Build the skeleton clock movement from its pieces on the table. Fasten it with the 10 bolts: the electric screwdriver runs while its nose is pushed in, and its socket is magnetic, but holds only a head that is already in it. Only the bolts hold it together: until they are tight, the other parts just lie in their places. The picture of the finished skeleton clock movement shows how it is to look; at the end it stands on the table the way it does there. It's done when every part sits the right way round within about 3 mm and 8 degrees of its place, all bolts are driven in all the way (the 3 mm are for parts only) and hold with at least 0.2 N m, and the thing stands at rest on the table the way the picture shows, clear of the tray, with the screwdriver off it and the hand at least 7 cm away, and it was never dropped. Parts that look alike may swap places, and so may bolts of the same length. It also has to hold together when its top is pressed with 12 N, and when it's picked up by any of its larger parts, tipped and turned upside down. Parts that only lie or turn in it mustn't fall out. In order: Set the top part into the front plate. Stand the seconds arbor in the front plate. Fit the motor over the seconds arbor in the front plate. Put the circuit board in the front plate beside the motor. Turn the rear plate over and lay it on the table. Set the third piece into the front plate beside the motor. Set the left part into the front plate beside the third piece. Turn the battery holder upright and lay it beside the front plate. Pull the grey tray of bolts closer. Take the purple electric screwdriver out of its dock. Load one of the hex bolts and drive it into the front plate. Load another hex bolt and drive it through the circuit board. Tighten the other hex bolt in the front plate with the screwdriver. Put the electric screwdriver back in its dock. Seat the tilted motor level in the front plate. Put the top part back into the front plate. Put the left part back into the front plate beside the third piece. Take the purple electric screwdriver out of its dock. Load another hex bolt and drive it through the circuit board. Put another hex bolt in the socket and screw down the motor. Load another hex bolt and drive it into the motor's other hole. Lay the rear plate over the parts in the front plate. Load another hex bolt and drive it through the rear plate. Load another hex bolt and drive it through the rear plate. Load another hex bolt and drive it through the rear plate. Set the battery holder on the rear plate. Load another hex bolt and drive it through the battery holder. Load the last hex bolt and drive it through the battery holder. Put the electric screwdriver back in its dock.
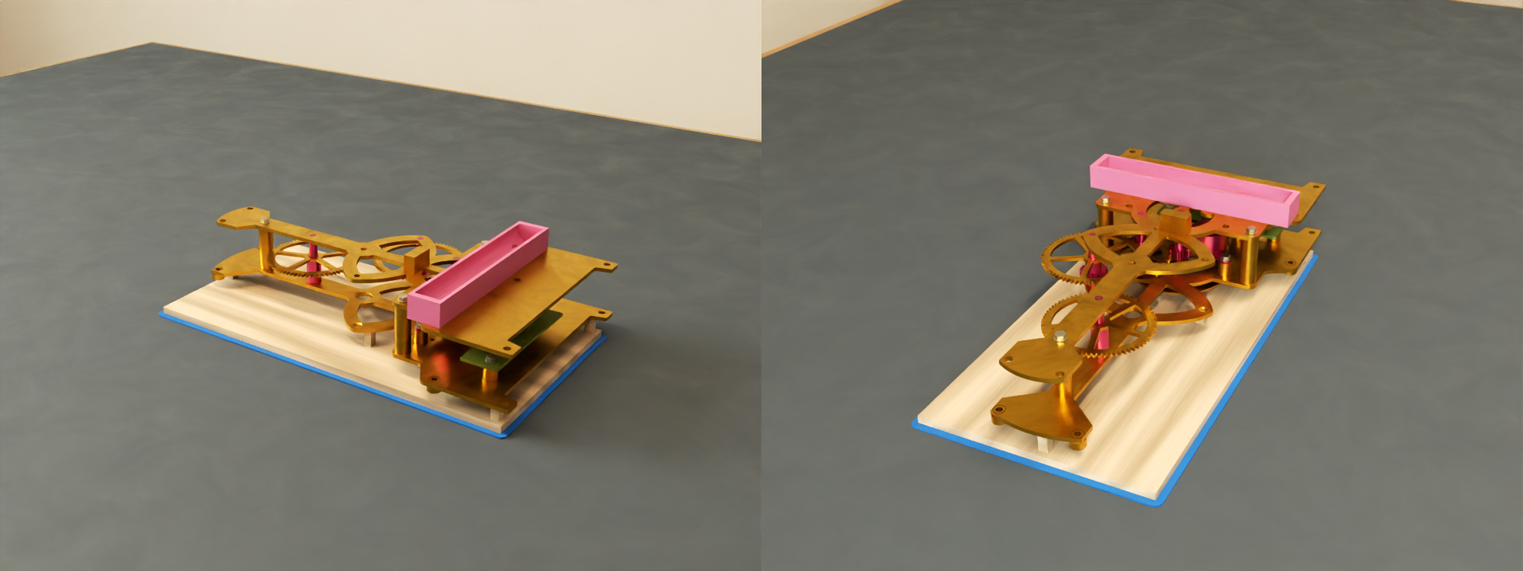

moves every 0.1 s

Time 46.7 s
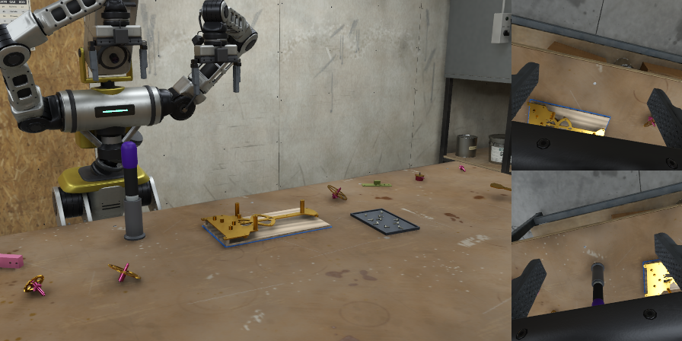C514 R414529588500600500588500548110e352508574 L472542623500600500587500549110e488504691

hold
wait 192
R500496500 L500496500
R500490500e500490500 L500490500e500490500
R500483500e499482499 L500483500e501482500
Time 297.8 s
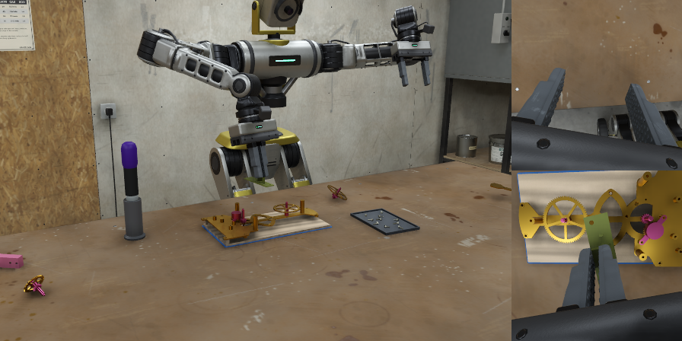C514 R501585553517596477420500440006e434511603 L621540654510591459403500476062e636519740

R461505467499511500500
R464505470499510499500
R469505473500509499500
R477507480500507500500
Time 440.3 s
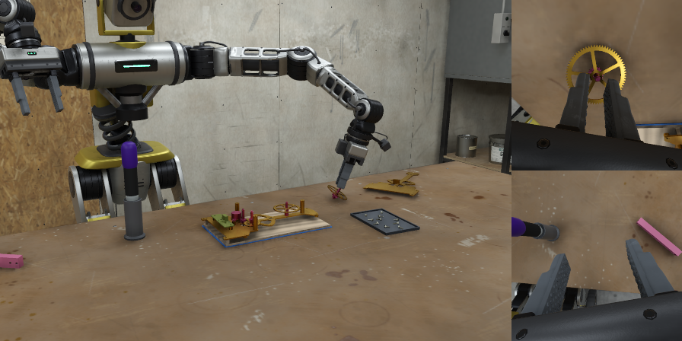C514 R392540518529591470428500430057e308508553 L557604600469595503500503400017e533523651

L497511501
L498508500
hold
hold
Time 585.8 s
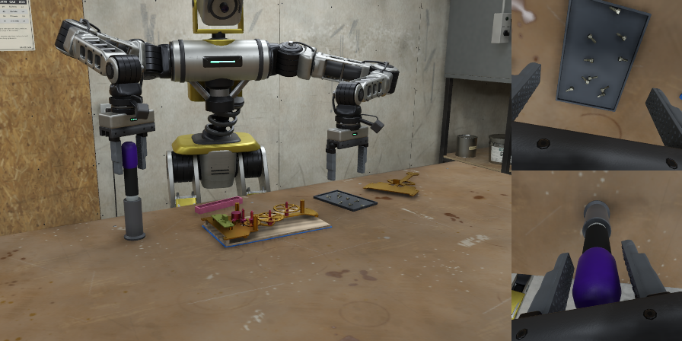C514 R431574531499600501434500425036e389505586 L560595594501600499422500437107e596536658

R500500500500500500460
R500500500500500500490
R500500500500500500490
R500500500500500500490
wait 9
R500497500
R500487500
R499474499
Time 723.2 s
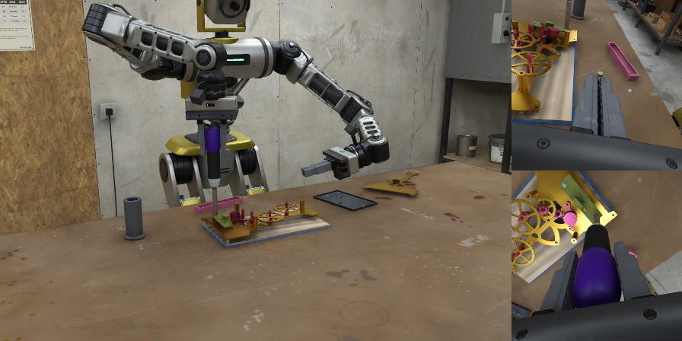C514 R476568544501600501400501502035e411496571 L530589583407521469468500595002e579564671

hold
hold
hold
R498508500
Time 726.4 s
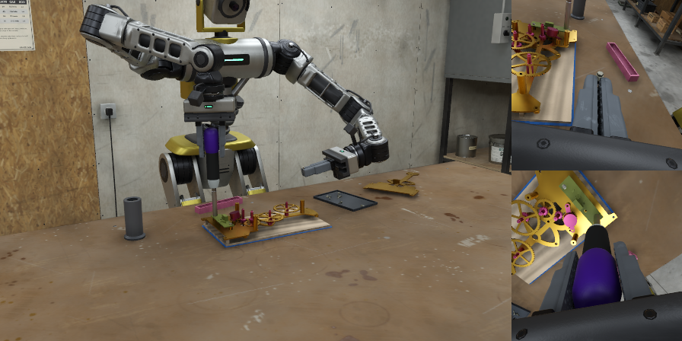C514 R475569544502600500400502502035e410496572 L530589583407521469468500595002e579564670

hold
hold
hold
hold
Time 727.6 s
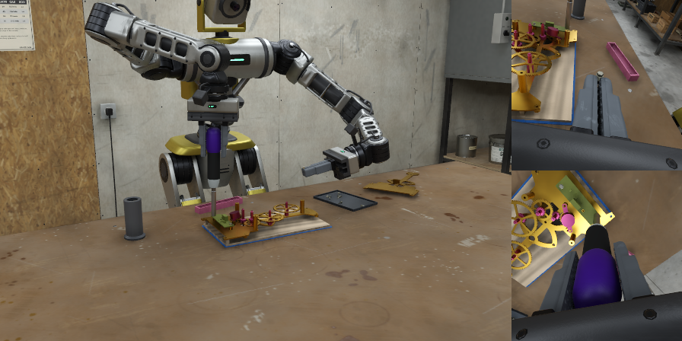C514 R476569545498600500400498502034e413496571 L531589583407521469468500595002e579564671

hold
hold
hold
hold
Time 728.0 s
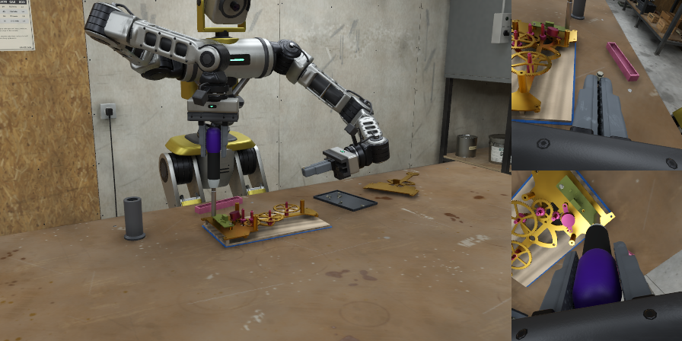C514 R476569545498600500400498502035e412496571 L531589583407521469468500595002e579564671

hold
hold
hold
hold
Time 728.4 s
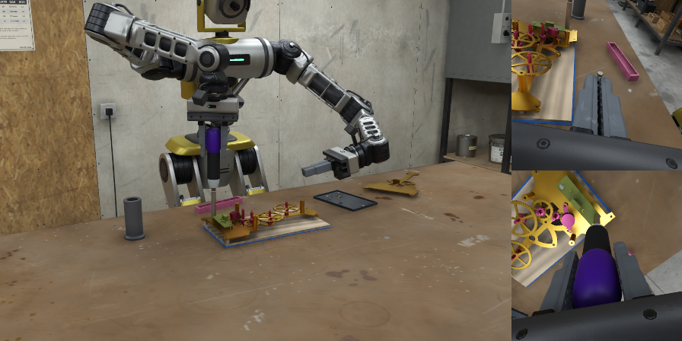C514 R476569545498600500400498502035e412496571 L530589583407521469468500595002e579564671

hold
R499494500
R501478502502499497500
R511465509502496497500
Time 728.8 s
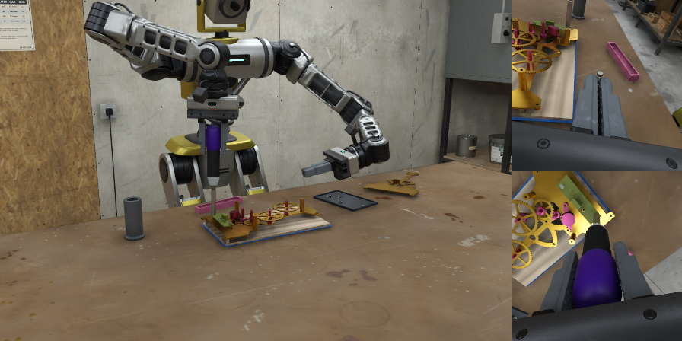C514 R476567545497600501400497502034e412495572 L531590582407521469468499595002e579564671

R524453516501493497500
R534455520499490496500
R536459522499490496500
R536461523499490496500
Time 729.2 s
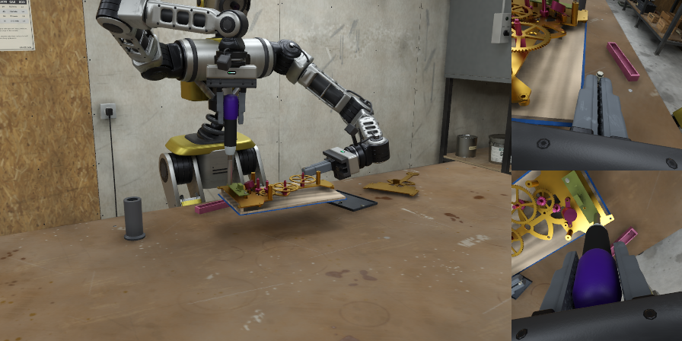C514 R487550553497600502401497489033e420488574 L531589582407521469468500595002e579564671

R537460524499489496490
R540465526500489495490
R543471527501489494490e528488510
R545482529502489493490
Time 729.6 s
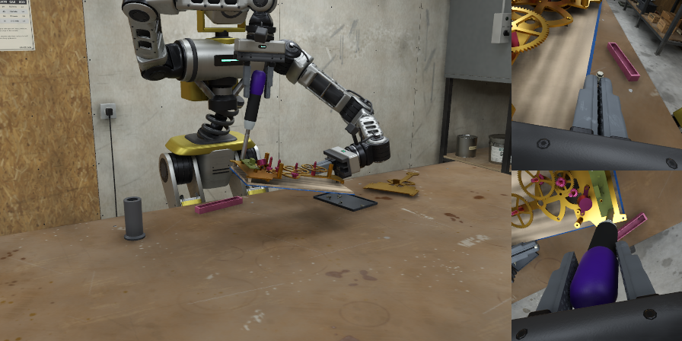C514 R503537563493600499404493473040e435481578 L531589582408521468467500595002e580564671

R549491531502489492490
R550500532502489493490
R550505531503489492490
R543509527503491491490
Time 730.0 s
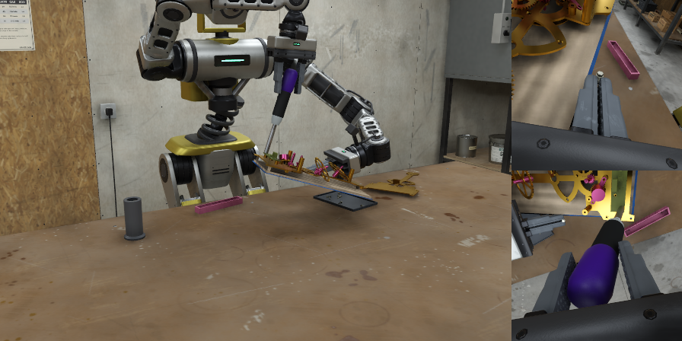C514 R522537576492600499410492458043e454482583 L531589583408521468468500595002e580564671

R534514522503493491490
R519517513502496494490
R511516508502498494490
R504510503502499494490
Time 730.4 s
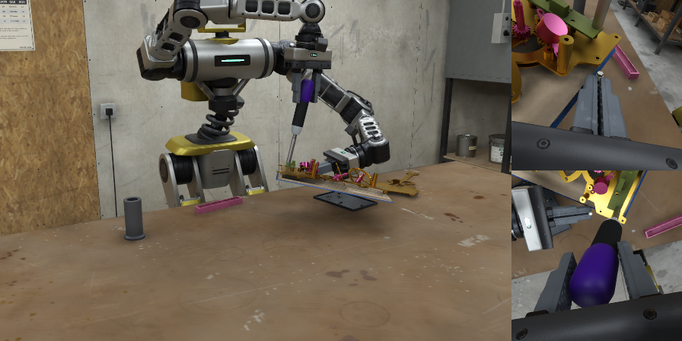C514 R531544582495600499412495452042e461486585 L531590583407521469468499595002e580564671

R502503501
hold
hold
R502498502502500496500
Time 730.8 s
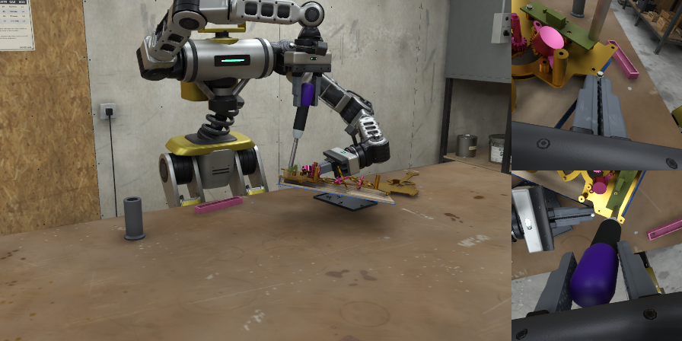C514 R531546582496600499413496452041e461487584 L531590583407522469468499595002e580564671

hold
hold
hold
hold
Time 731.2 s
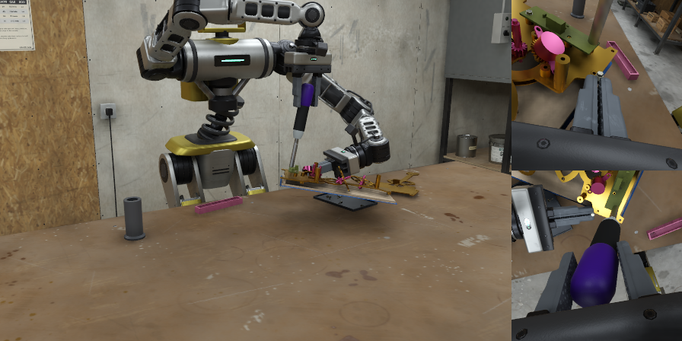C514 R531546582496600500413496452041e461487584 L531589583407521469468499595002e580564671

hold
hold
hold
hold
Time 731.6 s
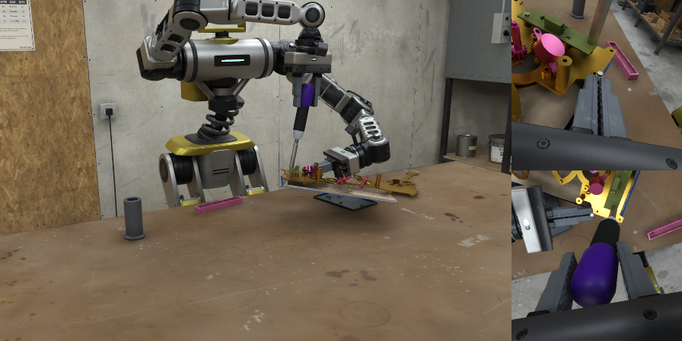C514 R531546582496600499413496452040e461487584 L531589583407521469468499595002e580564671

hold
hold
hold
hold
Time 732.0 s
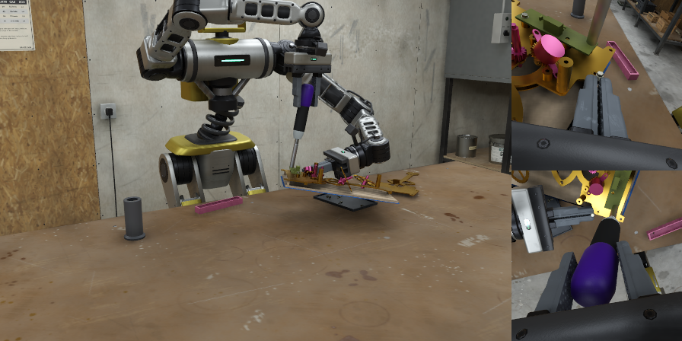C514 R531546582496600499413496452040e461487584 L531590583407521469468499595002e580564671

hold
hold
hold
hold
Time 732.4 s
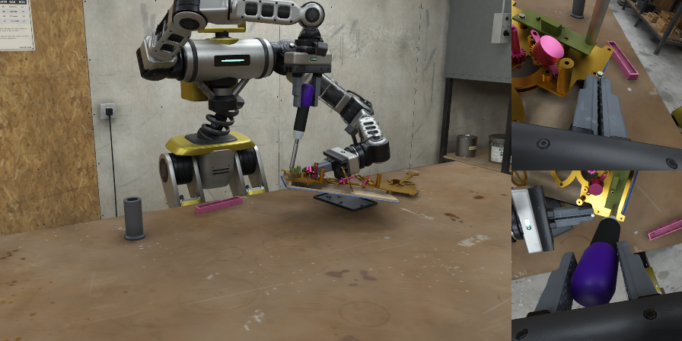C514 R531546582496600499413496452040e461487584 L531590583407521469468499595002e580564671

hold
hold
hold
hold
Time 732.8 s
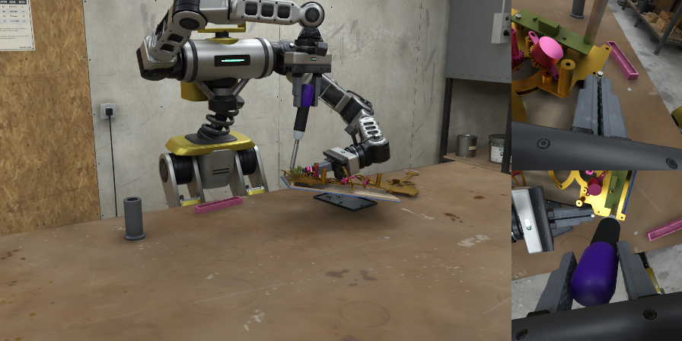C514 R531546582496600499413496452040e461487584 L531590583407521469468499595002e580564671

hold
hold
hold
hold
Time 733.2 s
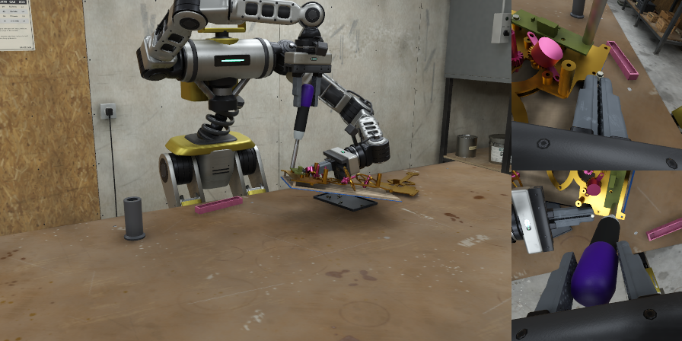C514 R531546582496600499413496452040e461487584 L531590583407521469468499595002e580564671

hold
hold
hold
hold
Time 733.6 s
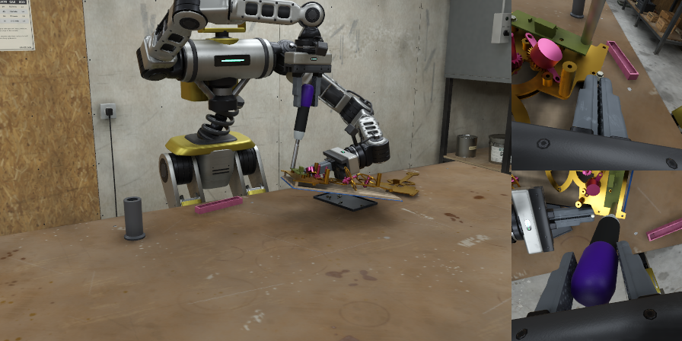C514 R531546582496600499413496452040e461487584 L531590583407521469468499595002e580564671

hold
hold
R501497502
hold
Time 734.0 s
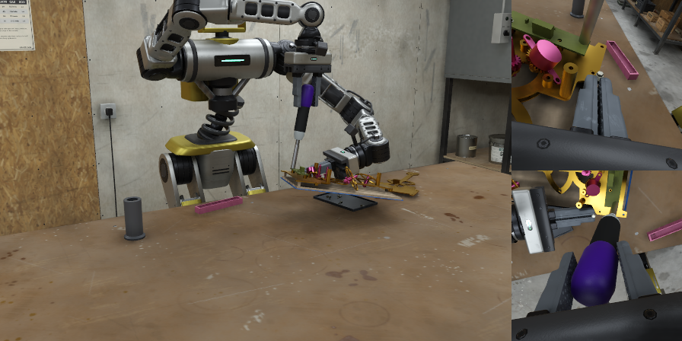C514 R531546582497600499413497452041e460487584 L531590583407521469468499595002e580564671

hold
hold
hold
hold
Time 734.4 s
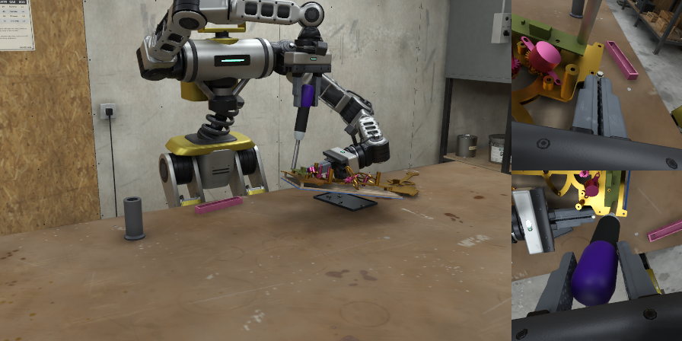C514 R531546582497600498413496452041e461487584 L531590583407521469468499595002e580564671

hold
hold
hold
hold
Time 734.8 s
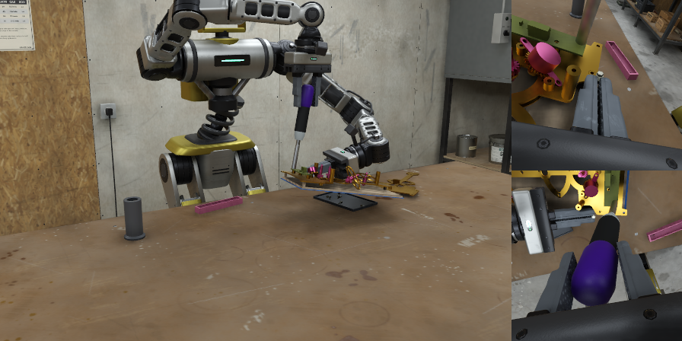C514 R531546582497600498413496452040e461487584 L531590583407521469468499595002e580564671

hold
hold
hold
hold
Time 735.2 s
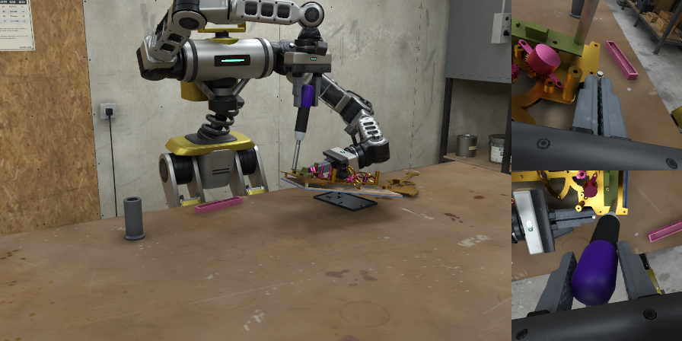C514 R531546582497600498413496452040e460487584 L531590583407521469468499595002e580564671

hold
R501498502
R501497503
hold
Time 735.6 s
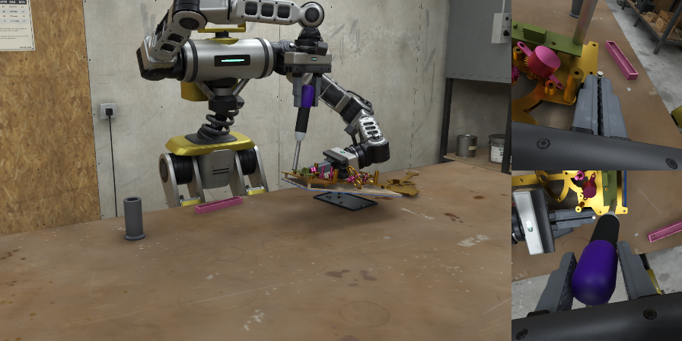C514 R531546582497600498413496452040e460487584 L531590583407521469468499595002e580564671

hold
hold
hold
hold
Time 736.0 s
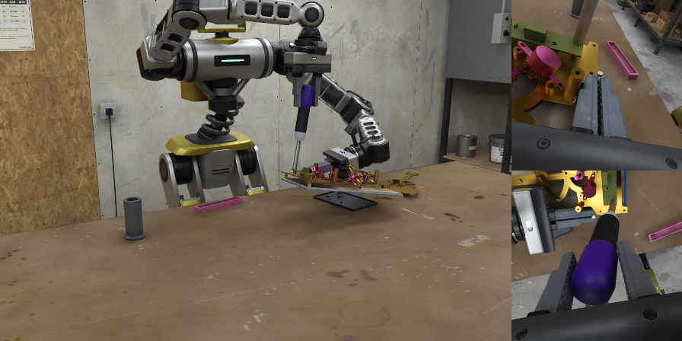C514 R531546582497600498412496452040e460487584 L531590583407521469468499595002e580564671

hold
hold
hold
hold
